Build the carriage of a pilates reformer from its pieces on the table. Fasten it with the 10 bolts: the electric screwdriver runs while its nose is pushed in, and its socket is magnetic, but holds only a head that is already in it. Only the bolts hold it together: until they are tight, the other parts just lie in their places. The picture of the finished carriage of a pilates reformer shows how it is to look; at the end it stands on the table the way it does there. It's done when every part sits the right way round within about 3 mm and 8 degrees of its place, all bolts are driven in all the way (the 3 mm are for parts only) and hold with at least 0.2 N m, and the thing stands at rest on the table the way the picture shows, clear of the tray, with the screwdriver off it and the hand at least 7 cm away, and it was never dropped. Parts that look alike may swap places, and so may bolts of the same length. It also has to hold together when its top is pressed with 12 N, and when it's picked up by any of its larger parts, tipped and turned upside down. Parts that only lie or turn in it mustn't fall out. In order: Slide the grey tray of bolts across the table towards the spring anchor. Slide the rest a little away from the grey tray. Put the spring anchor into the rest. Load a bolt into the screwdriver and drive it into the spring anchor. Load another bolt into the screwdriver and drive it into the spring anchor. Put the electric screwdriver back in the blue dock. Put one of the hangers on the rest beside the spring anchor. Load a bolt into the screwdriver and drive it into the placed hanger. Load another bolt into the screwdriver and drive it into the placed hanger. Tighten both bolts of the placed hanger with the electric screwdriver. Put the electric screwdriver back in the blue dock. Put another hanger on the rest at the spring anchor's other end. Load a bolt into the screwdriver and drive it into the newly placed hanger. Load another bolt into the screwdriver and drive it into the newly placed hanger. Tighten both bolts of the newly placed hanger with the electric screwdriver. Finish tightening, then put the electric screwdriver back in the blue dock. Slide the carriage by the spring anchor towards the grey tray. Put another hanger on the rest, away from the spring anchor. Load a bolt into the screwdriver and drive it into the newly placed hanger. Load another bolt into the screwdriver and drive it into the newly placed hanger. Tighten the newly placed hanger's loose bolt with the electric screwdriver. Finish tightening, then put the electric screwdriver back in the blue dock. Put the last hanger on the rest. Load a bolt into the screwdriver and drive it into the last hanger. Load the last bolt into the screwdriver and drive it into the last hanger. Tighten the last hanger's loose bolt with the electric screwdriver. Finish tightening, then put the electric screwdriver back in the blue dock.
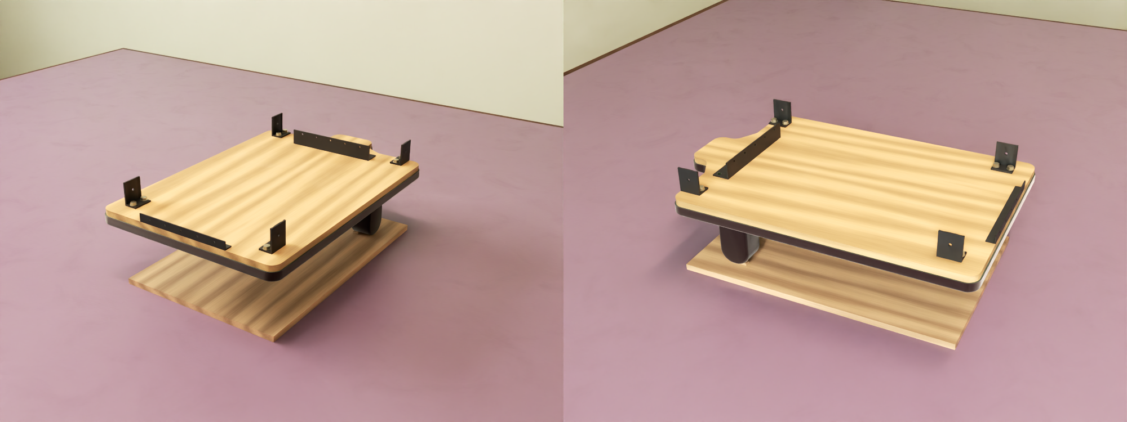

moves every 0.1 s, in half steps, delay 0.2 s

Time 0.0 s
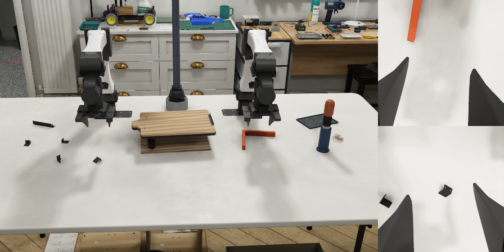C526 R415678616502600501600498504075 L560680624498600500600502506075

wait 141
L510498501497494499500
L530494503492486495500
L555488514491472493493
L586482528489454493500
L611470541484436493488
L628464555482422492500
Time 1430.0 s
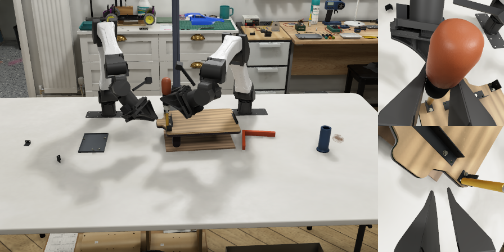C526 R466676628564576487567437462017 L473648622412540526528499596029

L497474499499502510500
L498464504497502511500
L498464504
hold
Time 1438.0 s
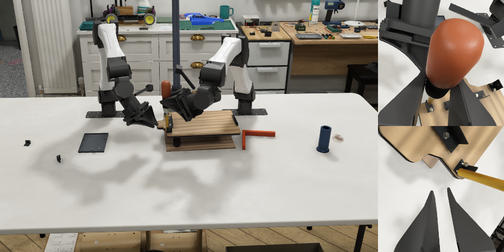C526 R466679623561577481572436472017 L473651621413541527527496596029

L506580494506498475500
L503532501502498487500
L501490506495500499500
L500452512492502510500
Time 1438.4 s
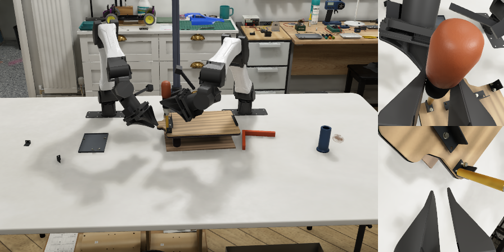C526 R466679623561577481572436472017 L473651621413541527527496596029

L500434516488502514500
L500432516486502515500
L502432515
L502434515
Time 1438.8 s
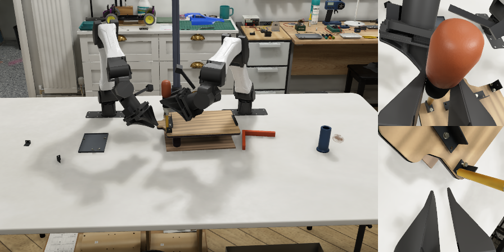C526 R466679623561577481572436472017 L473649622412540527528497596029

L502438515486504515500
hold
hold
hold
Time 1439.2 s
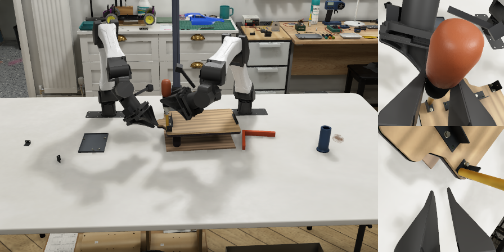C526 R466679623561577481572436472017 L473648622412540526527497596029

L501440513
hold
hold
hold
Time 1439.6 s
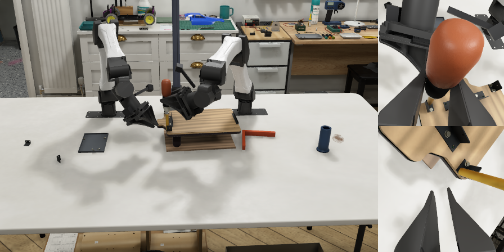C526 R466679623561577481572436472017 L473648622412540526527497596029

hold
hold
hold
hold
